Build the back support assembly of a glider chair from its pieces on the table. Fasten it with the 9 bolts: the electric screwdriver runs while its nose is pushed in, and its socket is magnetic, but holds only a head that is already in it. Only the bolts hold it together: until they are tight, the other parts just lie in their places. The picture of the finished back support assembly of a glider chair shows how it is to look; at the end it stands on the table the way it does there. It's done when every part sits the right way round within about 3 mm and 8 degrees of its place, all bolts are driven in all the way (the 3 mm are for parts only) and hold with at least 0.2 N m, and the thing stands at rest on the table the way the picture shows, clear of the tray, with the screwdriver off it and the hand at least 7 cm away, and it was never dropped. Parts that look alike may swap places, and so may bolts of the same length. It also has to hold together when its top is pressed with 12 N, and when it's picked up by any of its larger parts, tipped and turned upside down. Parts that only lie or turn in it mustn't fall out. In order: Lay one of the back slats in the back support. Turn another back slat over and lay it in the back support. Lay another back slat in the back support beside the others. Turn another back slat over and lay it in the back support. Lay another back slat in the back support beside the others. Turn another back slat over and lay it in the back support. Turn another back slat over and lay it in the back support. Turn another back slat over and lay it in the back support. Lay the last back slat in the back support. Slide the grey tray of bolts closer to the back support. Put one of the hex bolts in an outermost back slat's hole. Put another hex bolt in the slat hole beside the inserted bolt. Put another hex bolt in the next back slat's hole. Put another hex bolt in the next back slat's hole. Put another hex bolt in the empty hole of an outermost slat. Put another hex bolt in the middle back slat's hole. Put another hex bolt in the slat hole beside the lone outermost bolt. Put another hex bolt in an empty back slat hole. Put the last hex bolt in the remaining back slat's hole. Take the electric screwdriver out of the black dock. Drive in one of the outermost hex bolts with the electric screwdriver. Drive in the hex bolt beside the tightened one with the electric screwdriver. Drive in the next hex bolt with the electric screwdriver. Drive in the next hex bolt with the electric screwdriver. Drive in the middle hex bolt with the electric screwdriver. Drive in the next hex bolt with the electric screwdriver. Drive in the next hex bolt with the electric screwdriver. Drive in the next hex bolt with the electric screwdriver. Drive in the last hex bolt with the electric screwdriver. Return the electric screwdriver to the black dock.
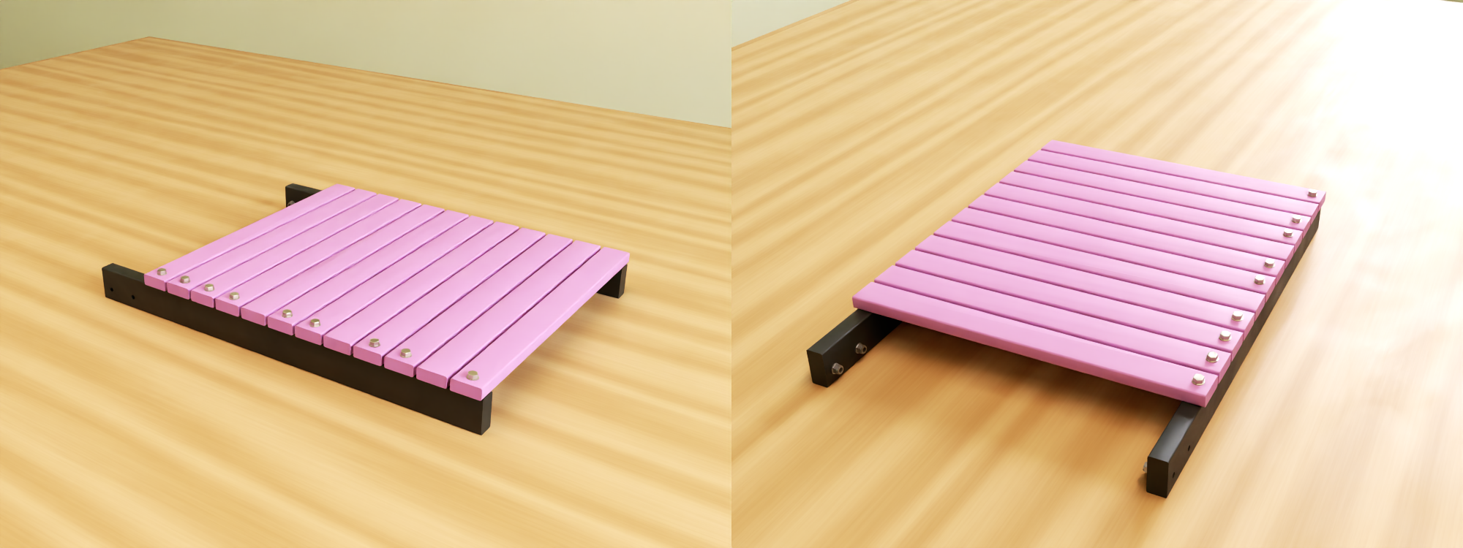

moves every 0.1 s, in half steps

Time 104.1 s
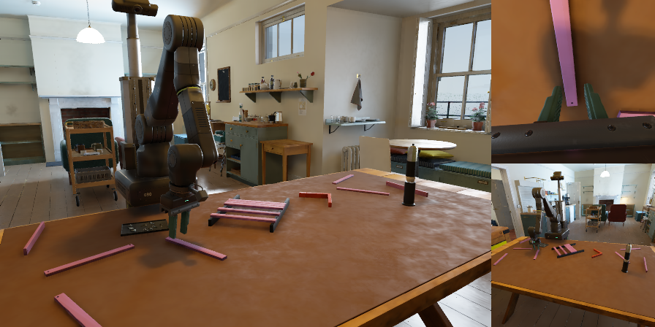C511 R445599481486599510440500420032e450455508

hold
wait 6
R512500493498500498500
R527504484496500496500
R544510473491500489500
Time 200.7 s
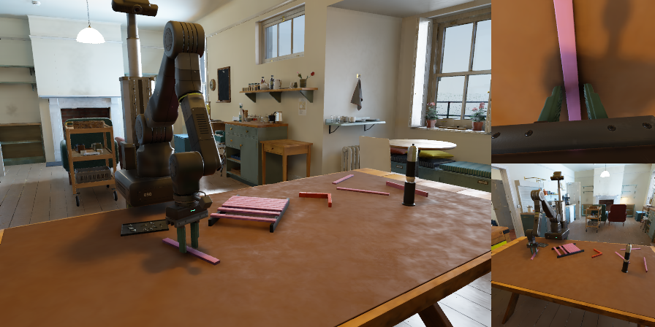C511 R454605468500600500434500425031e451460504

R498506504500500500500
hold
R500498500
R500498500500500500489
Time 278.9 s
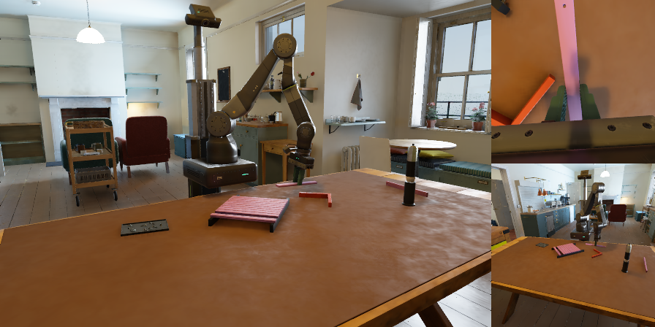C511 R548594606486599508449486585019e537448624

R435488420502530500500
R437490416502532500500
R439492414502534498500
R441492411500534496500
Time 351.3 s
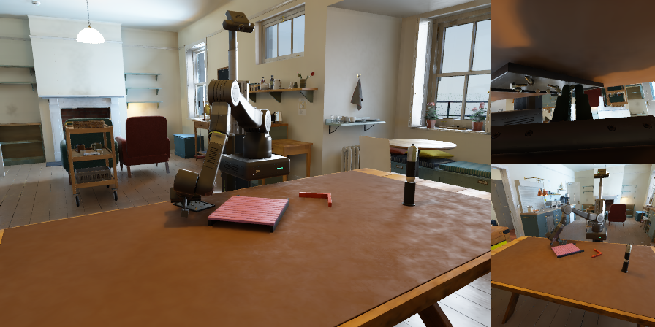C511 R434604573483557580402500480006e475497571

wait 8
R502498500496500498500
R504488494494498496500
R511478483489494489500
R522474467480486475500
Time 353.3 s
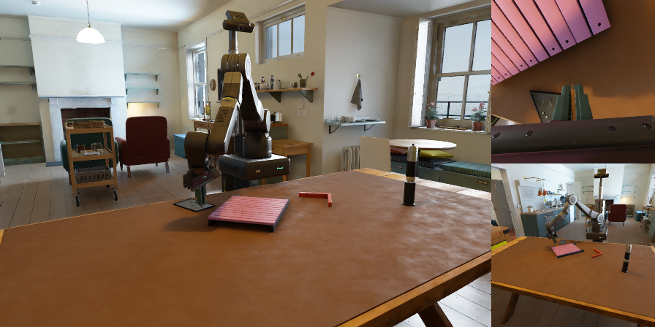C511 R456593536500597526440521422006e487472579

R553486417457456479500
R544490433463462484500
R531496452471472488500
R518500471481482491500
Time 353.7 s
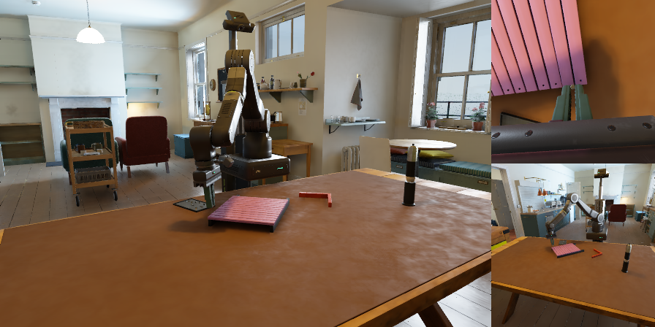C511 R465591521509600501467504406006e490469581

R511504483490490495500
R506502494494494498500
hold
R500498504
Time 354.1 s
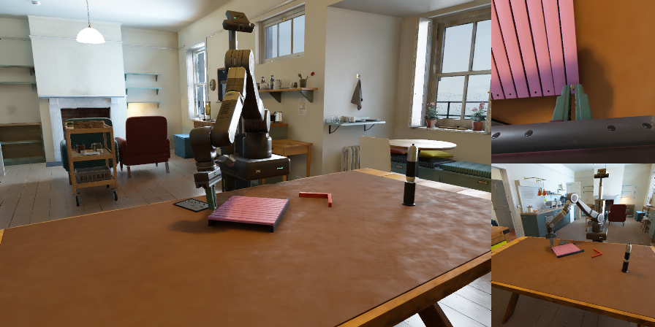C511 R467592518511599496472499404006e490469581

hold
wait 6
R498500502
R496506504496498502500
R494510504492498502500
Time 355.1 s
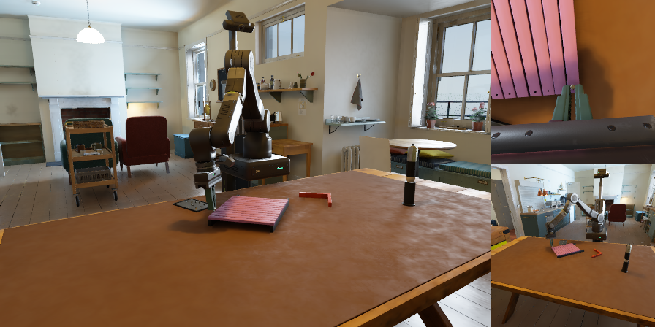C511 R466593519510599495472498404006e490469581

R494508504490498503500
R494504504
hold
R500500502
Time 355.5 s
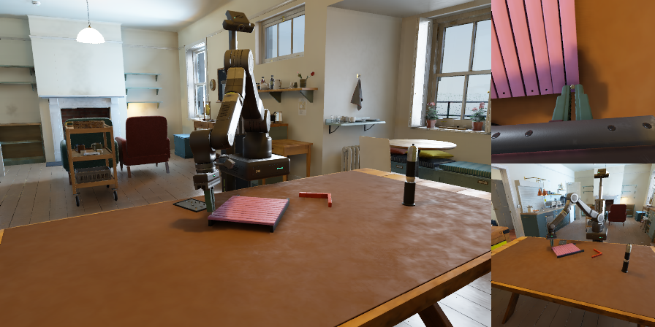C511 R465594519509599491473494404006e489469581

hold
hold
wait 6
R496500504
R492502504
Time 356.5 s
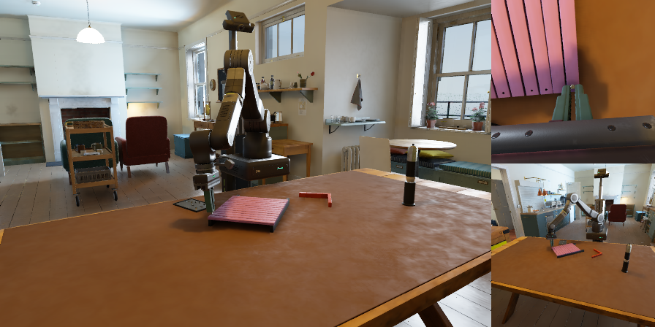C511 R464595519509599491473494404006e489469581

R492504502
hold
R500502502
hold
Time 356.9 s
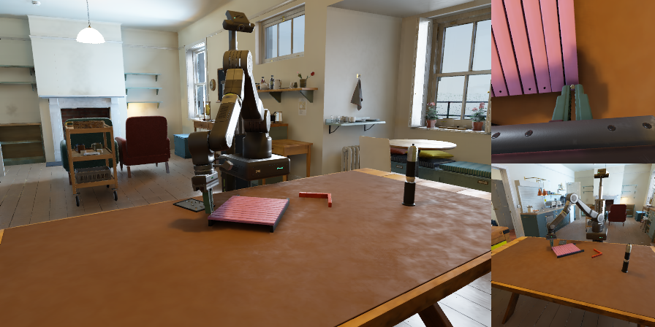C511 R464596519509599491473494404006e488470581

R502502502
hold
R502500502
R500500502498500498500
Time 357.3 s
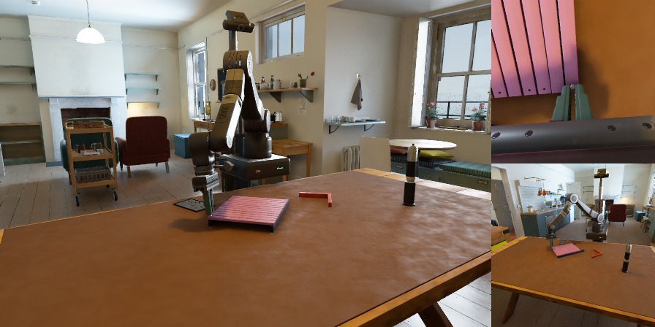C511 R464596519509599491473494404006e488470580

R500500504498500494500
R500500504495500490500
R500500502495500484500
R500500502495500480500
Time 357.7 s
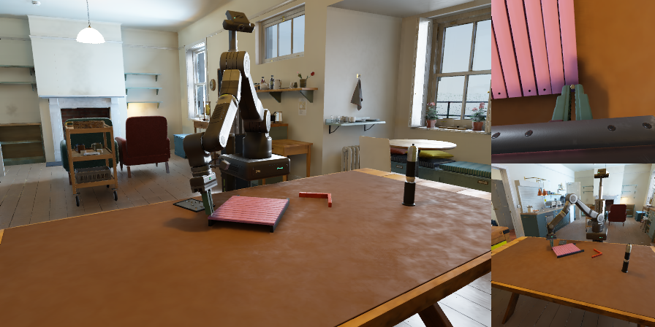C511 R464597519518598488473494404006e486470581

R498500502493500478500
R500498504493500476500
R498498504493500476500
R498498502493498478500
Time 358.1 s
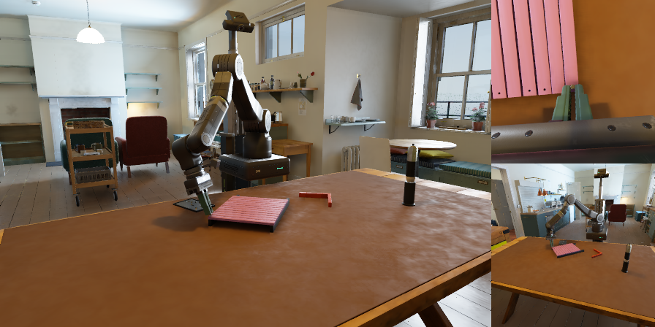C511 R463597519534593484472493404006e479472582

R498500504495500482500
R498500504495500488500
R500500502498500494500
R500498502500500498500
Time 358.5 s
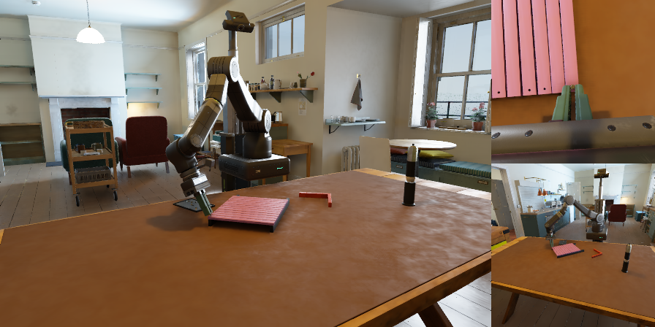C511 R463597519541589481471493404006e474474582

hold
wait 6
R500500500
hold
hold
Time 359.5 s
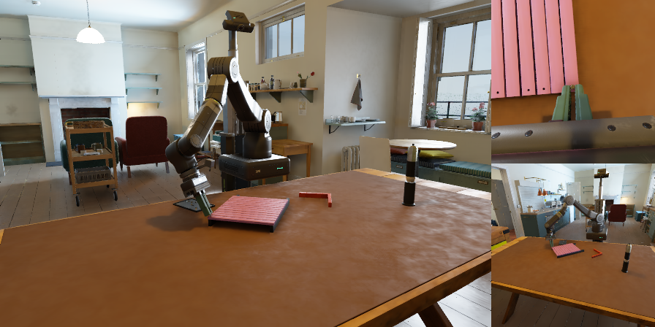C511 R463598519541589482471493404006e474475582

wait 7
R500498502500500500515
R500498502500500500506
hold
hold
hold
hold
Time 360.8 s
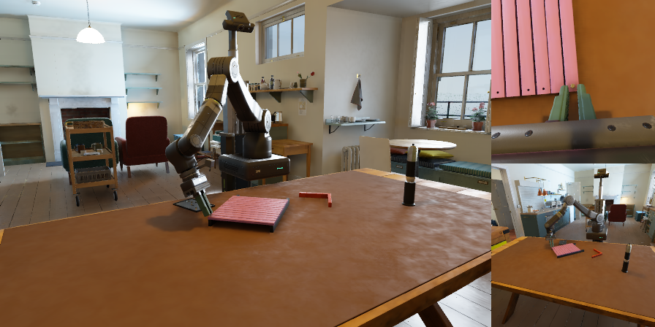C511 R463598519541589482471494404012e474475582

hold
hold
hold
hold
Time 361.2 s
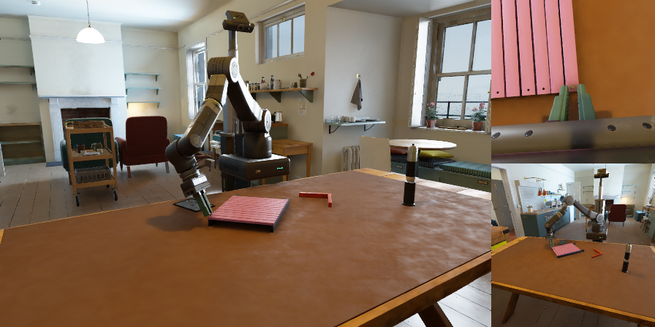C511 R463598519541589482471494404012e474475582

hold
hold
hold
hold
